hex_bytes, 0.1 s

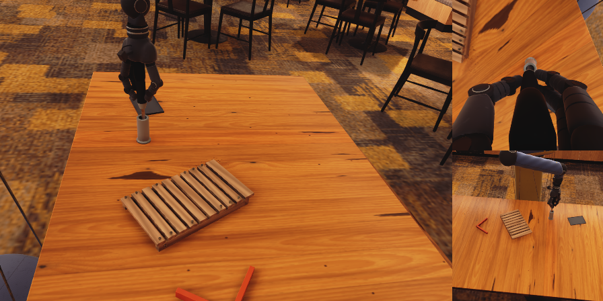R -204 535 1003, 5 100 -4, -87 6 49, 17, tips 0 -20 175, 15 22 178, -15 17 176. Base. Camera 708, 6 58 81, 100 -10 0

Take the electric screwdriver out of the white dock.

8097EA7A07E08037FFFC2800800800800800800800800800800800800
